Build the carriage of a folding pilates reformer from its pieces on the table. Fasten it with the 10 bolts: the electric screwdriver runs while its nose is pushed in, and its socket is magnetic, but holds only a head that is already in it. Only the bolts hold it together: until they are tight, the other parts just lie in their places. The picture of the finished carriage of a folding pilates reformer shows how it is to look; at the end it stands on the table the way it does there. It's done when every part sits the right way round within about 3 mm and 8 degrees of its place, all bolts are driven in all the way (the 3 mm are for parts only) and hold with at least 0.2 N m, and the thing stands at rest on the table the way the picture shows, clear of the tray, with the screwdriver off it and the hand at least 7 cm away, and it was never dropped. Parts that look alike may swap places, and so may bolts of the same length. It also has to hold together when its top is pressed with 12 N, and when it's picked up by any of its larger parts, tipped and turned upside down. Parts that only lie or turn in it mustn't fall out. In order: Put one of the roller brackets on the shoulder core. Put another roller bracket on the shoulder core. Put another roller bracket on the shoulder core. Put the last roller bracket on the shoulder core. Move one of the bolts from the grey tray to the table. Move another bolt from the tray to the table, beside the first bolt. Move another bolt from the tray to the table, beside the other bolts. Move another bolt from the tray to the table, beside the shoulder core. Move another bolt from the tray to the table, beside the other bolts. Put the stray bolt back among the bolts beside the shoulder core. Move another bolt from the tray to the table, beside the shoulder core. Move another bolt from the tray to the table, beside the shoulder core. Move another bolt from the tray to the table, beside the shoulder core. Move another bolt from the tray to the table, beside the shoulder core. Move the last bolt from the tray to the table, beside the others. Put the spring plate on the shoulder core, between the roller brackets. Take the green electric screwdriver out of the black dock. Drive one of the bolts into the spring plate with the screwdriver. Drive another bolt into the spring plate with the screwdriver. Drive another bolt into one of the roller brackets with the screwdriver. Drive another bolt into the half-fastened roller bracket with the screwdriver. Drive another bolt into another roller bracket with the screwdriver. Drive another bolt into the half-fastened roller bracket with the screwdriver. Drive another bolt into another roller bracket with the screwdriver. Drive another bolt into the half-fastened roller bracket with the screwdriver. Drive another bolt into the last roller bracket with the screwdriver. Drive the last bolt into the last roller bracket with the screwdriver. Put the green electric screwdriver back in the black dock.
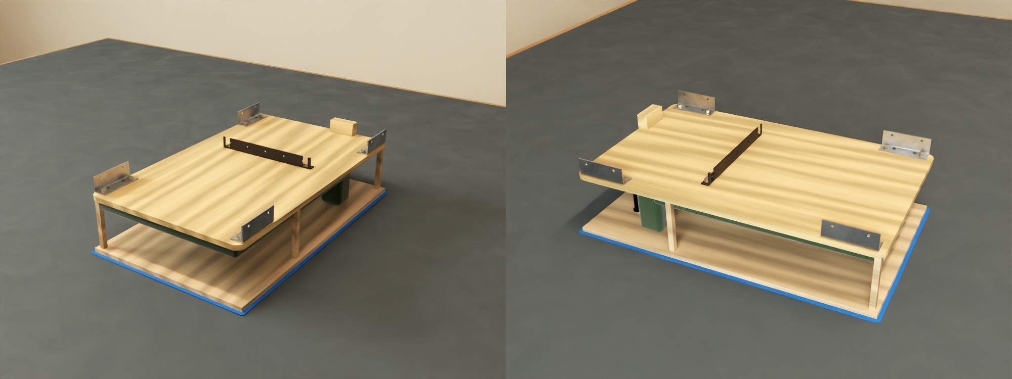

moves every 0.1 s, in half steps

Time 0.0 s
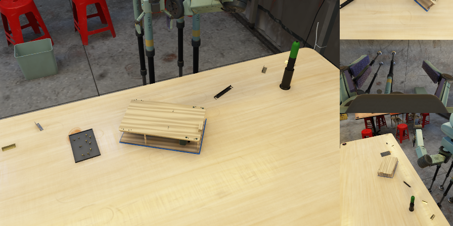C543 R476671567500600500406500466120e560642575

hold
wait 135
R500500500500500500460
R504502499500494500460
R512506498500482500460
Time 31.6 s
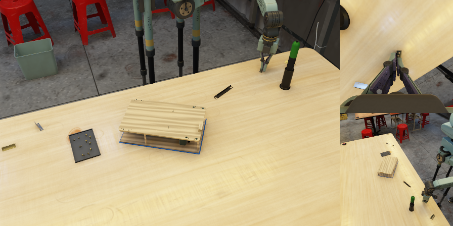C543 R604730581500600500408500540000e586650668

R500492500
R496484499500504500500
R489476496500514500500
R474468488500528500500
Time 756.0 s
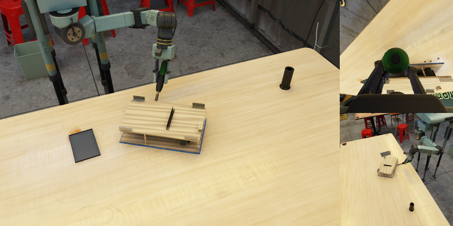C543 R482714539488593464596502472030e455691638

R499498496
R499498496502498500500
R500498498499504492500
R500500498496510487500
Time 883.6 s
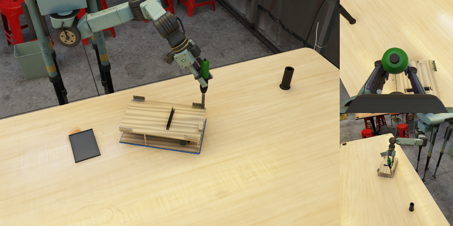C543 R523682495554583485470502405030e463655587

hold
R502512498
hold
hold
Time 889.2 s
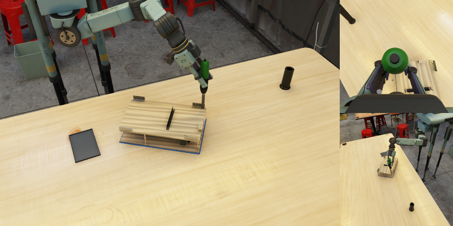C543 R524683495554583485470502405030e463655587

hold
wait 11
R502506498
R502502498
R502496498
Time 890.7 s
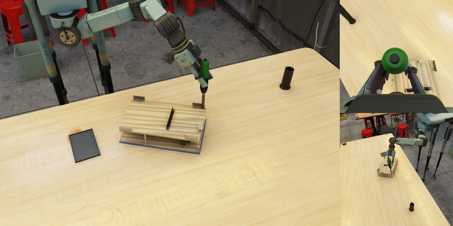C543 R524682495554583485470502405030e463655587

R502488498
R502476498
R501460504496498501500
R499450516490492504500
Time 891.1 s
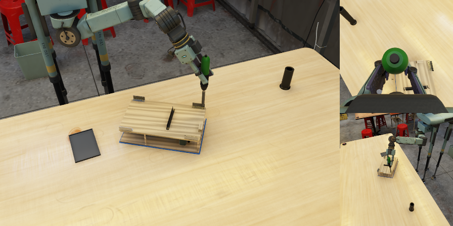C543 R524677495553583485471501404030e462653586

R502460536488484510500
R504474558479472520500
R503490581470460527500
R500506597465450534500
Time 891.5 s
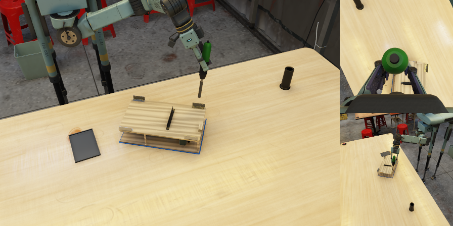C543 R524673508544588481495481402030e462652594

R496522606464442541500
R491540603465436546500
R487556593468434548500
R486574584470432552500
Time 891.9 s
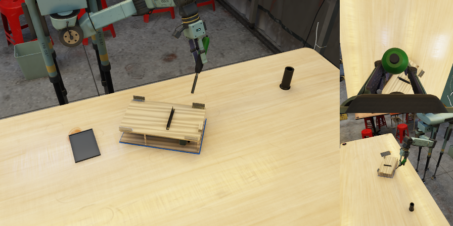C543 R522682529525593474546465419030e462660612

R481586570474432553500
R474596559479432554500e497578553
R469598546484434551500
R471586531489444544500
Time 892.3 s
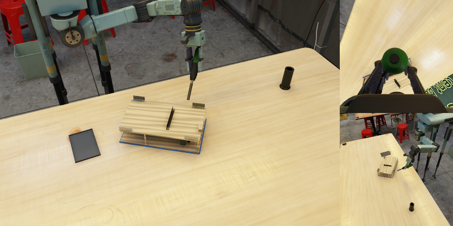C543 R517701540504594467587480455030e461675624

R475570518492456538500
R482552511494472525500
R487534506498484514500
R494516503499494506500
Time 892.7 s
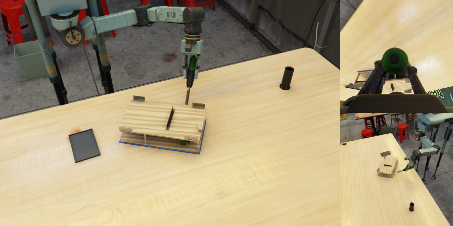C543 R514711542496593464596494473030e460683628

R498508502
hold
R500500500
hold
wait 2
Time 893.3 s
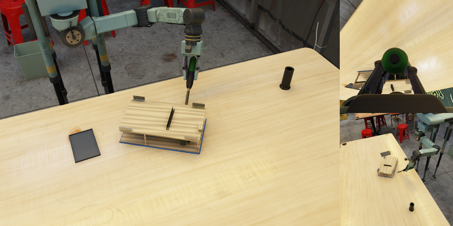C543 R514712542495593464596494473030e460684628

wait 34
R500498498
R499498494
R496500490
R496502489
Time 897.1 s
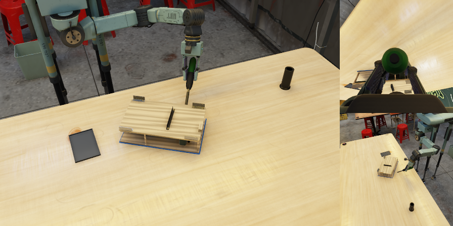C543 R514712541495593464596494473030e460684628

R496502487
R497502484
R497502484
R497502484
